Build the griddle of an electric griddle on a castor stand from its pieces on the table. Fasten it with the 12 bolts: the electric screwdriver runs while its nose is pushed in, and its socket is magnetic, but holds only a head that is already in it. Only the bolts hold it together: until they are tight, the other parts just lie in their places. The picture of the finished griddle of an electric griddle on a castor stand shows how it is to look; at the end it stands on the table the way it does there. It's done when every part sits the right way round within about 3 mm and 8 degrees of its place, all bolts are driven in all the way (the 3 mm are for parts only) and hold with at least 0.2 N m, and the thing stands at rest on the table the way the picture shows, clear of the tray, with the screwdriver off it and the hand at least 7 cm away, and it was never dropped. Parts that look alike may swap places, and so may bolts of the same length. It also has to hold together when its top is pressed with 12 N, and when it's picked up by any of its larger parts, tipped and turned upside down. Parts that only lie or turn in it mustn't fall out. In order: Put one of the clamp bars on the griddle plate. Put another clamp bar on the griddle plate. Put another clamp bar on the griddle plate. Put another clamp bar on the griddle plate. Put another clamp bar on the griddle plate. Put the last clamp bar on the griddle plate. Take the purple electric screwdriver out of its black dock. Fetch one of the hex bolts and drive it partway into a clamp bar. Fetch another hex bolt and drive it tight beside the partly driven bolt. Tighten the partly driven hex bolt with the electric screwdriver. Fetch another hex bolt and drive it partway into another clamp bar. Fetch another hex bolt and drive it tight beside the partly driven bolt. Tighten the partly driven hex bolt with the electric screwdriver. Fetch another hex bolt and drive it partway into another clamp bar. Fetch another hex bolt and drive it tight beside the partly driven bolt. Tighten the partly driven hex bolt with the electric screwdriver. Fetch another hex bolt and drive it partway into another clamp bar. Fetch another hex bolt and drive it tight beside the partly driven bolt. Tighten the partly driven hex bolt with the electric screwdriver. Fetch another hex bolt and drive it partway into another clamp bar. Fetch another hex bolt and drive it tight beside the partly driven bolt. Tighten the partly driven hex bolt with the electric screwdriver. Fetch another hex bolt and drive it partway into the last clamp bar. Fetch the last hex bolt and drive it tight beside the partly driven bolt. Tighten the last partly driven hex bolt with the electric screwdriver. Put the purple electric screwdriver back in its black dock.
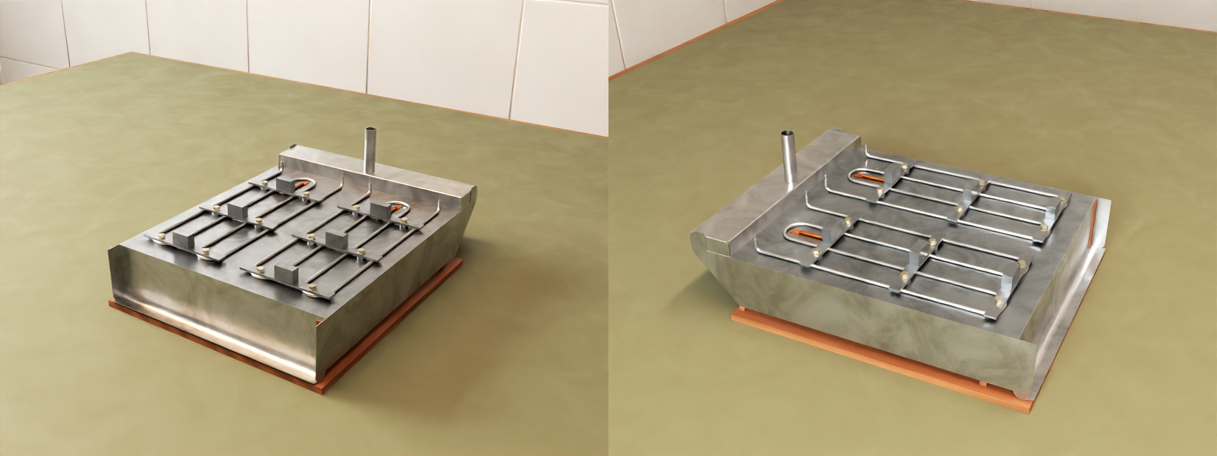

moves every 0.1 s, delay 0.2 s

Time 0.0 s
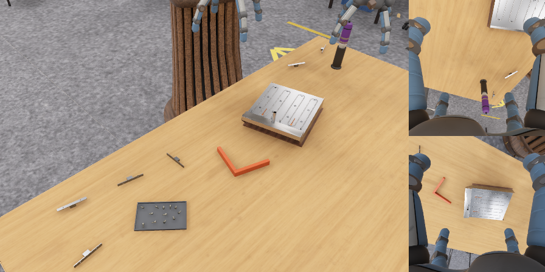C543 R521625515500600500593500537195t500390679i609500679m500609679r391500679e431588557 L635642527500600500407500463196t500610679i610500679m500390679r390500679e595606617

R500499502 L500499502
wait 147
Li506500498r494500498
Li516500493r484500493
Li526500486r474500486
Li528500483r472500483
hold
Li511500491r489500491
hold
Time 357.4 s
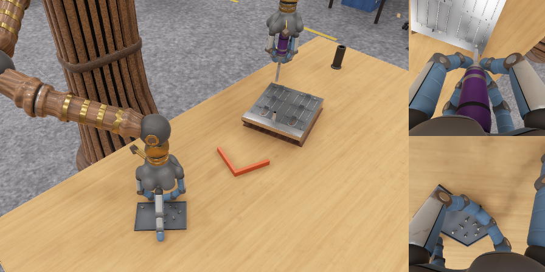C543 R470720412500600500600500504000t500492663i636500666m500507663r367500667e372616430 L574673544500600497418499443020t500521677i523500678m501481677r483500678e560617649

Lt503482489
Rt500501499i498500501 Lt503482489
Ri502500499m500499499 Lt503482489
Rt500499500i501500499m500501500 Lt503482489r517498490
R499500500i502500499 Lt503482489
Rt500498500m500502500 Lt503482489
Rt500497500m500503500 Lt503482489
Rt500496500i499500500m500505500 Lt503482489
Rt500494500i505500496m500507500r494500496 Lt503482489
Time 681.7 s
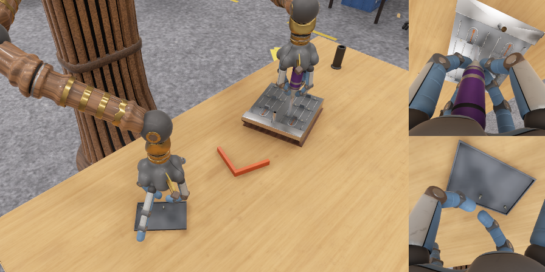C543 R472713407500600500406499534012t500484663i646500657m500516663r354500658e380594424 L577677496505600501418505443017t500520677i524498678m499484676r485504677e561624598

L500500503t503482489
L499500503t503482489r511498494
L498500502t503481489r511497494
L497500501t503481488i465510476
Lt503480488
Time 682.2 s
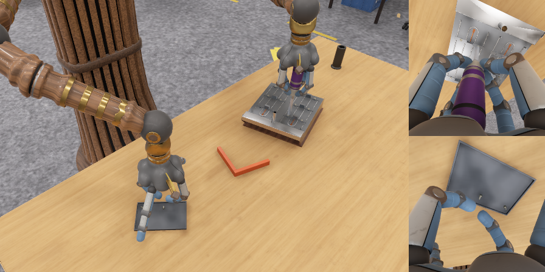C543 R472713407499600500406499534012t500484663i646500657m500516663r354500658e380594424 L578677496505600501418505443017t500520677i524499678m500484676r485504677e561624599

L498500500t503481488r511497494
Lt503481488
L500500500t503482489
L501500500t503482488m510517488r511497494
L501501500t503482489
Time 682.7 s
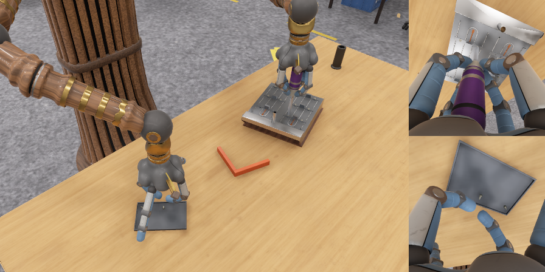C543 R472713407499600500406499534012t500484663i646500657m500516663r354500658e380594424 L577677496506600500418505443017t500520677i524499678m500483676r485503677e561624599

L500501501t503482489r511496494
L500502502t503482489i465511476
L500503502t503482489
L500504501t503482489
L499504501t503482489
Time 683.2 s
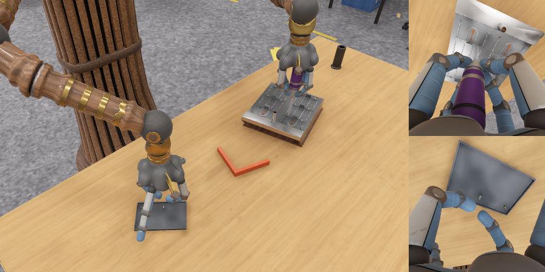C543 R472713407500600500406499534012t500484663i646500657m500516663r354500658e380594424 L577677496505600501418505443017t500520677i524499678m501483676r485503677e561624598

Lt503482489r510496494
L499503502t503482489m508518488
L500503502t503482489
L501504501t503482489r510495494e501498497
Lt503482489
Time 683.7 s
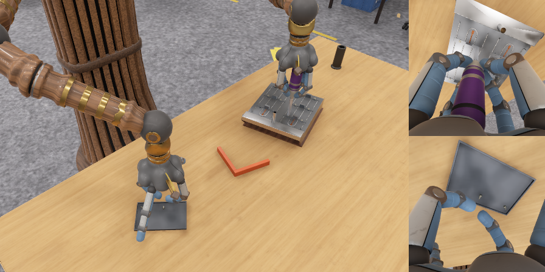C543 R472713407500600500406500534012t500484663i646500657m500516663r354500658e380594424 L577678496505600500418505443017t500520677i524500678m501483676r486502677e560625599

Lt503482489
Lt503482489
L500502502t503482489
Lt503482489
Lt503482489
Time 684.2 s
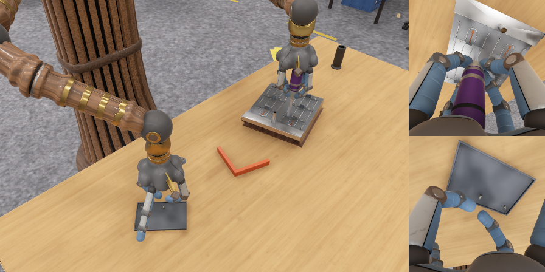C543 R472713407500600500406499534012t500484663i646500657m500516663r354500658e380594424 L577679496505600501418505443017t500520677i524500678m501483676r486502677e561624598

L500503501t503482489r510495495
Lt503482489
Lt503482489
Lt503482489i464509475
Lt503482489
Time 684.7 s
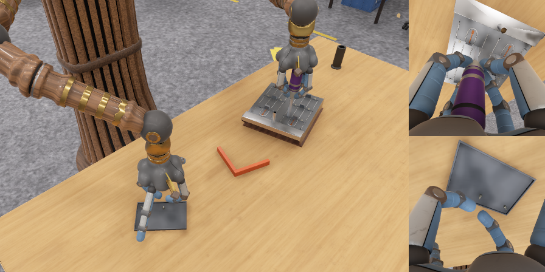C543 R472713407500600500406499534012t500484663i646500657m500516663r354500658e380594424 L577679496505600500418505443017t500520677i524501678m501483676r486502677e561624599

Lt503482489
Lt503482489
Lt503482489
Lt503482489
Lt503482489
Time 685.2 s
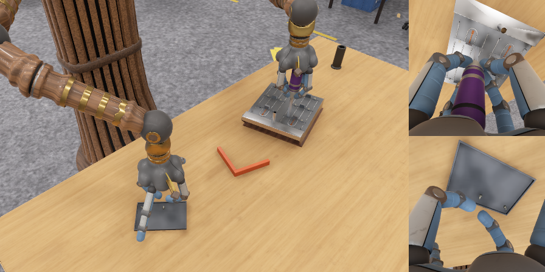C543 R472713407500600500406499534012t500484663i646500657m500516663r354500658e380594424 L577679496505600500418505443017t500520677i524500678m501483676r486502677e561624599

Lt503480487r510494494
Lt503481488m511518488
Lt503482489m509518488
Lt503482489
L501500502t503482489
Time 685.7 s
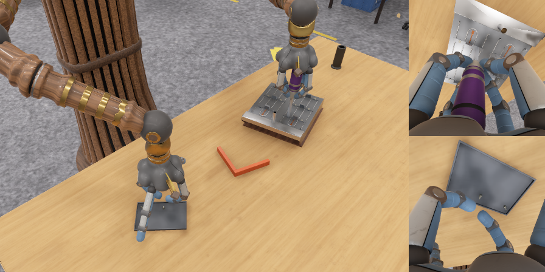C543 R472713407500600500406499534012t500484663i646500657m500516663r354500658e380594424 L577679496505600500418505443017t500520677i524500678m501483676r485501677e561624599

L501496502500500499500t503482489
L501493501t503482489
L501491501t503482489
L500487502t503482489
L500484504t503482489
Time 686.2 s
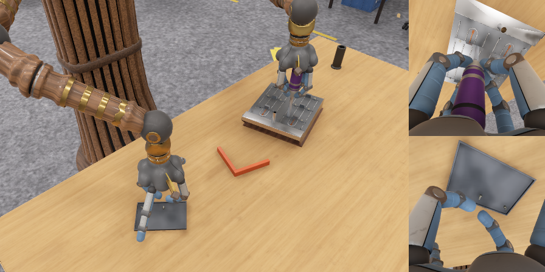C543 R472713407499600500406499534012t500484663i646500657m500516663r354500658e380594424 L577678496506600501418505443018t500520677i524501678m501483676r485501677e561624599

L499489505t503482489r509497495e504492500
L500493504t503482489e505489500
L500496503t503482489
L500497502t503482489
Lt503482489i463508475
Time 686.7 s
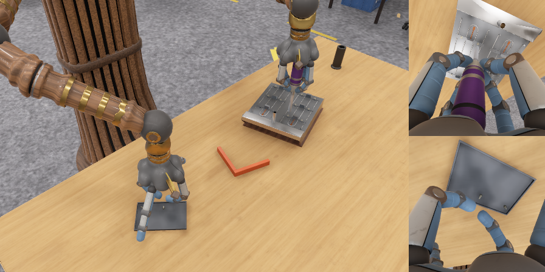C543 R472713407499600500406499534012t500484663i646500657m500516663r354500658e380594423 L577673498506600501418505443018t500520677i525501678m502483676r485501677e563621600

Lt503482489
Lt503482489
Lt503482489
Lt503482489
Lt503482489i463507475
Lt503482489
Lt503482489
Lt503482488r509498495
Lt503482488m507518488
Lt503482488
Lt503482488
Lt503482489
Lt503482489
Lt503482489
Lt503482489i463507474
Lt503482489r508498495
Lt503482489
Lt503482489
Lt503482488
Lt503482489
Lt503482489
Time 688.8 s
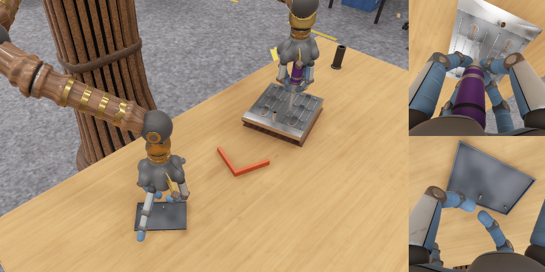C543 R472713407499600500406499534012t500484663i646500657m500516663r354500658e380594423 L578673498506600501418505443018t500520677i524501678m502483676r485501677e563620600

Lt503482489
Lt503482489r508498496
Lt503482489
Lt503482489
Lt503482488i463506474
Lt503482489
Lt503482489
Lt503482489
Lt503482489
Lt503482489
Lt503482489
Lt503482489
Lt503482489
Lt503482489
Lt503482489m507517489
Lt503482489
Lt503482489
Lt503482489
Lt503482489
R499502500 Lt503482489
R499505498500501500500 Lt503482489r508499496
R498509497500502500500 Lt503482489
R498511496499503500500 Lt503482489
R498511496 Lt503482489
R499509498 Lt503482489
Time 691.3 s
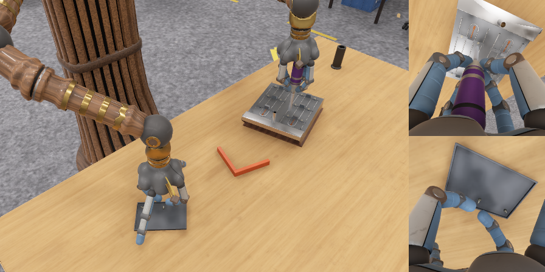C543 R472716406499600500407499535012t500484663i646500657m500516663r354500658e381596424 L578673498506600501418505443018t500520677i524501678m502483676r485501677e563620600

R499506500 Lt503482489
R500503501 Lt503482489
R500501501 Lt503482489i463505474
R499500501500501500500 Lt503482489
Rt500502500m500498500 Lt503481489
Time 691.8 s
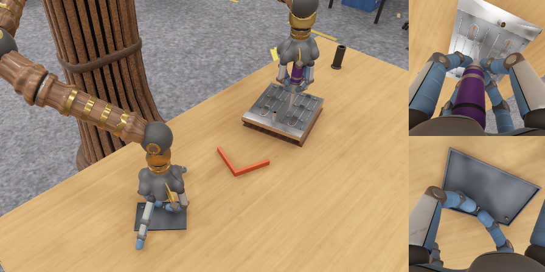C543 R472720405499600500407499536012t500484663i646500657m500516663r354500658e382599425 L578673498506600501418505443018t500520677i524501678m502483676r485501677e563620600

Rt500505500m500495500 Lt503481488
Lt503481488
Rt500504500m500495500 Lt503481489
Rt500504501m500496501 Lt503482489
Rt500504501m500496501 Lt503482489
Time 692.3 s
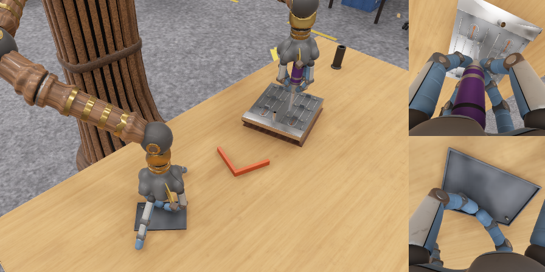C543 R472720405499600500407499537002t500489662i646500657m500511662r354500658e382599425 L578673498506600501418505443018t500520677i524501678m501483676r485501677e563620600

Rt500499500m500499500 Lt503481488
Rt500502498i496500504m500495497r504500504 Lt503481488
R500499501t500503498i493500506r507500506 Lt503481488
R500497501i492500506r508500506 Lt503482489
R500493501i494500505m500497498r506500505 Lt503482489
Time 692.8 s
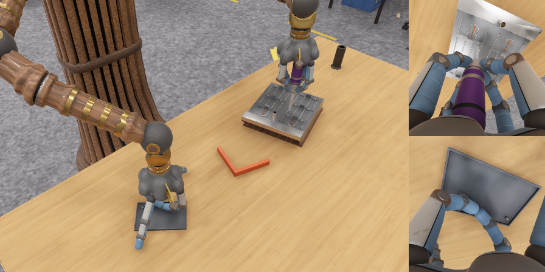C543 R472720405499600500407499537000t500491662i645500659m500508662r356500659e382599425 L578673498506600501418505443018t500520677i524500678m501483676r485501677e563620600

R500489502t500502499i494500505r506500505 Lt503481488r508498496
R500487504i494500504r505500504 Lt503481488
R500486505i499500501r501500501 Lt503481488
R500487506i501500499r498500498e503493499 Lt503482489
R501491505i500500499r498500498 Lt503482489
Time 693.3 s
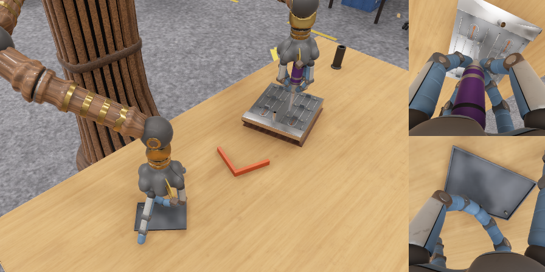C543 R472716406499600500407499537000t500493663i633500668m500507663r366500667e381597424 L578673498506600501418505443018t500520677i524500678m501483676r485501677e563620600

R501494503i501500499r498500498 Lt503481488
Ri498500501 Lt503481488
Ri499500501 Lt503481488
Lt503482489
Lt503482489
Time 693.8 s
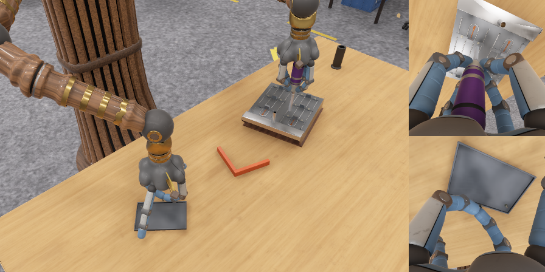C543 R472712407499600500407499537000t500493663i634500667m500507663r367500668e380594424 L578673498506600501418505443018t500520677i524500678m502483676r485501677e563620600

Lt503481488
R499499501500501500500 Lt503481488
R499499501500505500500 Lt503481488
R499500501500511500500 Lt503482489
R499500502500520500500 Lt503482489
R499500503500528500500e502504501 Lt503481488
R498500503500533500500 Lt503481488
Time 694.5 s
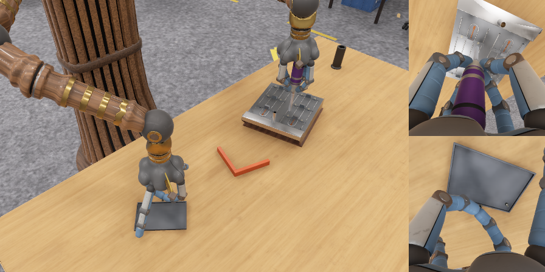C543 R472713407499600500411499545000t500493663i633500668m500507663r367500668e380595424 L578673498506600501418505443018t500520677i524500678m501483676r485501677e563620600

R498501503499536500500e502505501 Lt503481488
R498501503499537500500 Lt503482489
R498500503500537500500e501506501 Lt503482489
R498500503500536500500 Lt503481488
R498500503500536500500 Lt503481488
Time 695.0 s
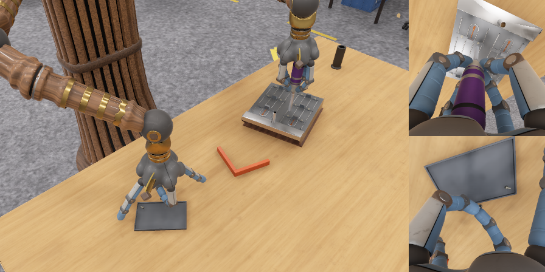C543 R472713408499600499454500589000t500493663i633500668m500507663r367500668e379597424 L578673498506600501418505443018t500520677i524500678m502483676r485501677e563620600

R498500504500537500500e501507502 Lt503481488
R497501504500537500500 Lt503482488
R498500503500536500500e501507502 L499498501t503482488
R498500503500536500500 Lt503482489
R499500504500537500500e501507502 Lt503482489
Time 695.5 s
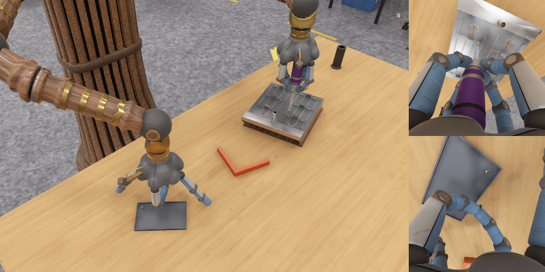C543 R471714410499600500523500597000t500493663i633500668m500507663r367500668e377599424 L578673498506600501418505443018t500520677i524500678m502483676r485501677e563620600

R498501504500537500500 Lt503482489
R498500502500536500500 Lt503482489
R498500502500536500500e500508502 Lt503482489
R498501503500536500500 Lt503482489
R498502503500534500500 Lt503482489
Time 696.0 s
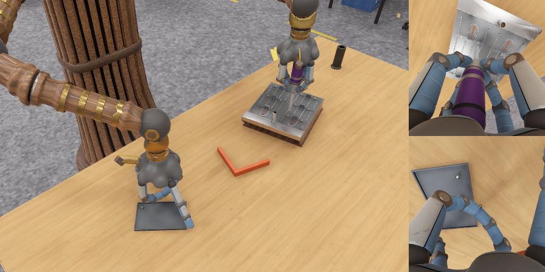C543 R470714411499600500581500559000t500493663i633500668m500507663r367500668e375603425 L577673498506600501418505443018t500520677i524500678m502483676r485501677e563620600

R498505502500527500500e503510503 Lt503482489
R499508502500518500500 Lt503482488
R499509502500509500500 Lt503481488
R499509501499503500500 Lt503482489
R500506501499501500500 Lt503482489
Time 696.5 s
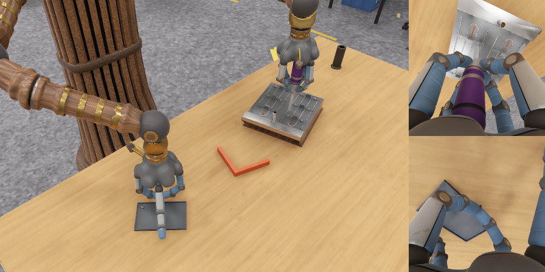C543 R470717412500600500600500507000t500493663i633500668m500507663r367500668e374607427 L577673498506600501418505443018t500520677i524500678m502483676r485501677e563620600

Lt503482489
R500500501 Lt503482489
Lt503482488
Lt503482488
Lt503482489
Rr497500498 Lt503482489
Rt500500499m500499499r498500499 Lt503482489
Rt500499500m500501500r500501500 Lt503482489
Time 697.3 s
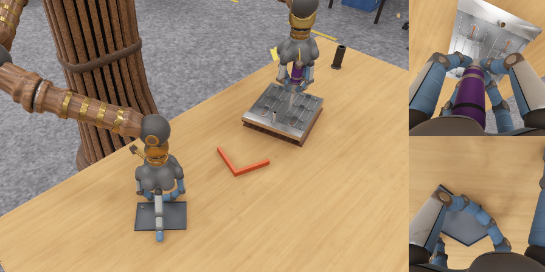C543 R470720412499600500600501504000t500493663i634499667m500507663r366500668e374609427 L577673498506600501418505443018t500520677i524500678m502483676r485501677e563620600

R499500501r502500501 Lt503482489
Rt500498500m500502500r499500499 Lt503482488
Rt500497500m500503500r498500498 Lt503481488
Rt500496500m500504500r495500497 Lt503482488
Rt500494500i506500496m500507500r497500498 Lt503482489
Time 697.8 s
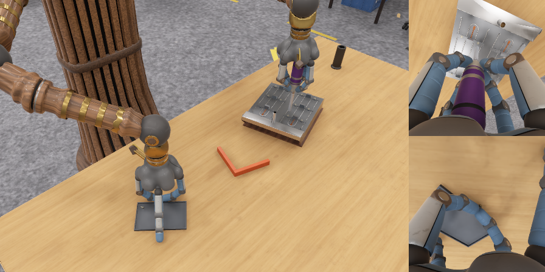C543 R470720412499600500600501504000t500491663i634500667m500509662r365500666e374609427 L577673498506600501418505443018t500520677i524501678m502483676r485501677e563620600

Rt500495500i507500495r494500496 Lt503482489r508499495
Ri508500494r495500495 Lt503482489
Ri507500494r495500496 Lt503482489
Ri505500496r495500496 Lt503482489
Ri504500497 Lt503482489
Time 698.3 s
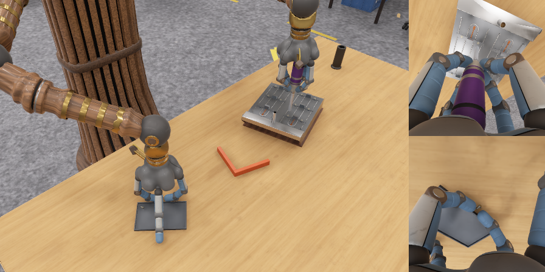C543 R470720412499600500600501504012t500484663i641500662m500516662r360500663e374610427 L577673498506600501418505443018t500520677i524501678m501483676r485501677e563620600

Lt503482489
Lt503482489
R499496501r499500499 Lt503482489
R500492500 Lt503482489
R500488499 Lt503482489
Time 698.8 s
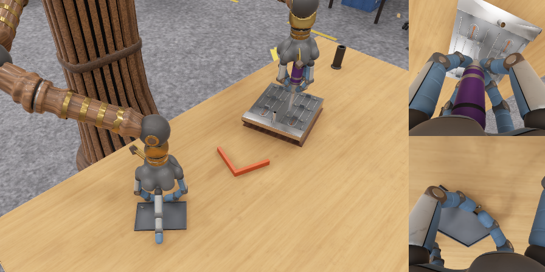C543 R470720412499600500600501504012t500484663i645500659m500516662r355500658e374609427 L577673498506600501418505443018t500520677i524501678m501483676r485501677e563620600

R499485498 Lt503482489
R498486497 Lt503482489r508498496
R499490498 Lt503482489
R500495499 Lt503482489
Re506498499 Lt503482489
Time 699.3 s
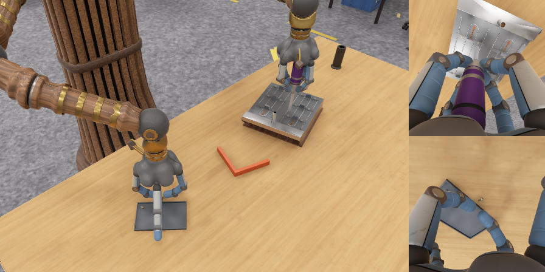C543 R469714410500600500600500504012t500484663i645500659m500516662r354500658e373607426 L577673498506600501418505443018t500520677i524501678m501483676r485501677e563620600

Lt503482489
Lt503482489
Lt503482489
R499498501 Lt503482489
Lt503482489
Lt503482489
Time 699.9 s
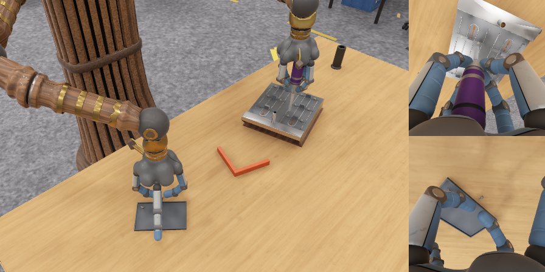C543 R470713410499600500600501504012t500484663i645500659m500516662r354500658e373605426 L577673498506600501418505443018t500520677i524501678m501483676r485501677e563620600

Lt503482489
Lt503482489
Lt503482489
Lt503482489
Lt503482489
Lt503482489
Lt503482489
Lt503482489
R498499499500496500500 L499494501t503482489
R497498498500490500500 L498490501t503482489e502493497
R494496495500481500500 L494483499498500500500t503482489e506485498
R491495492500472500500 L489477496497500500500t503482489e508479500
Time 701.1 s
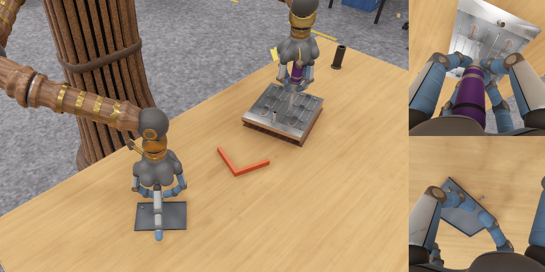C543 R469713410499600500600501508012t500484663i645500659m500516662r354500658e373605426 L577672498506600500418505443018t500520677i524501678m501483676r485501677e563620600

R489495490500466500500 L481473492495499499500t503482488r508499495e506485499
R489495489500463500500 L472473489492499499500t503482488
R489495489500462500500 L465481486490499500500t503481489e497507499
R489494488500462500500 L463489484489498500500t503482489
R490495489500464500500e499492498 L462497484489498500500t503482489e492518498
